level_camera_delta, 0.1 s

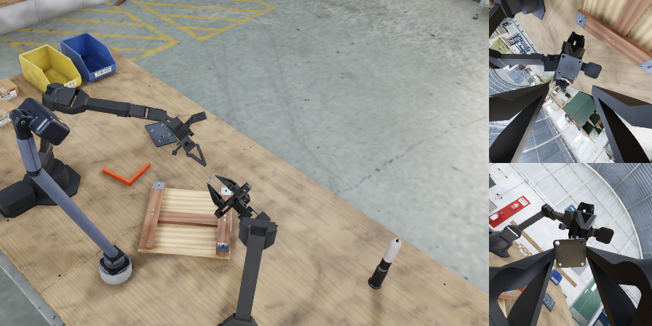R 12 1112 1072, -75 -48 45, 63 -72 29, 37. L -25 1067 1113, 72 54 -44, -3 66 75, 54. Camera 1339, 7 69 72, 99 -10 0

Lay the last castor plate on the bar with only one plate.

R489498501500499505490 L500500500500500500500
